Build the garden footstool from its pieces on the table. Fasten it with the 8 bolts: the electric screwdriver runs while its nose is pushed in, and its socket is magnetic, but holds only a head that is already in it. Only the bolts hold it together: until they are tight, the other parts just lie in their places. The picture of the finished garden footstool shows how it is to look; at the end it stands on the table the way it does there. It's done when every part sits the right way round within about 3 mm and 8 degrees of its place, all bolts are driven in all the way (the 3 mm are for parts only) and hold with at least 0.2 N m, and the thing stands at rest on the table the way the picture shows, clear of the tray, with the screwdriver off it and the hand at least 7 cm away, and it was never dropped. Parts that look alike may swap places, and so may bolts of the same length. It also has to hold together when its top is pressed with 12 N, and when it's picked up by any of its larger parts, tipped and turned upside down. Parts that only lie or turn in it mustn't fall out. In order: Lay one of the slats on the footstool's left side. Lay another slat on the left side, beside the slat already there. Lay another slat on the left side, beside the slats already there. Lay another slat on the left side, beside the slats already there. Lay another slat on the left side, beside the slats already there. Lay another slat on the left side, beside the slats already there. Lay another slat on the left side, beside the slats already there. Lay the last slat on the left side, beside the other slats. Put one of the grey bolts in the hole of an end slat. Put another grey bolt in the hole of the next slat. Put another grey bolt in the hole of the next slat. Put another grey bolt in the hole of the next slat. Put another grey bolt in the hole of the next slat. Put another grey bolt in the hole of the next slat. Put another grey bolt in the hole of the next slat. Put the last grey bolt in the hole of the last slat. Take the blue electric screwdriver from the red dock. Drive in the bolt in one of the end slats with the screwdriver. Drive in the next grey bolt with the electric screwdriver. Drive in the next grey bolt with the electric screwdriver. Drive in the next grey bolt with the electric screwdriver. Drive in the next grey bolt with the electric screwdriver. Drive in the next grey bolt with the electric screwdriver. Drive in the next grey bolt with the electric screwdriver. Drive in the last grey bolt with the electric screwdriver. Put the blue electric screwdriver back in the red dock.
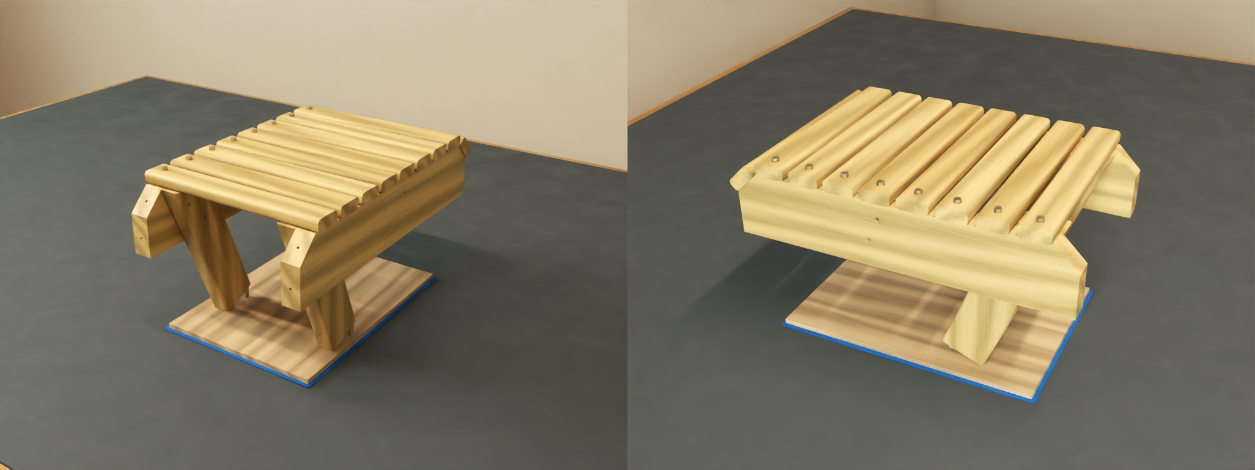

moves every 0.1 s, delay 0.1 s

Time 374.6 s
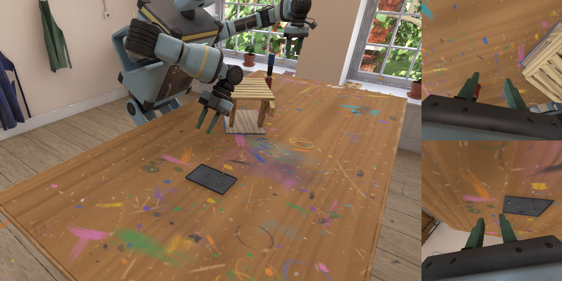C530 R497617453458580457588523457030e454539457 L602575586500600499409499458052e579540657

R508531455483506493500e505526496
R508530458485505493500e502532495
R506529463487504493500e500532495 Le500498500
R504524471490502495500
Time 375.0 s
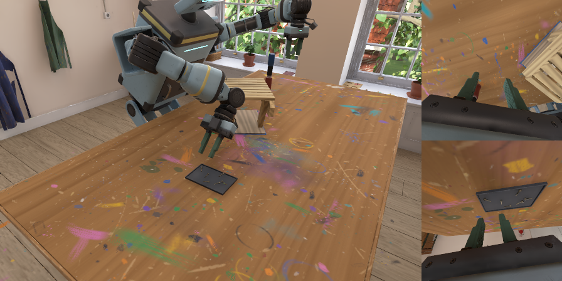C530 R499631435461573443584504447030e455552455 L602576586499600500409499458052e579542656

R504520482
R503519492e502517500
Le501500500
hold
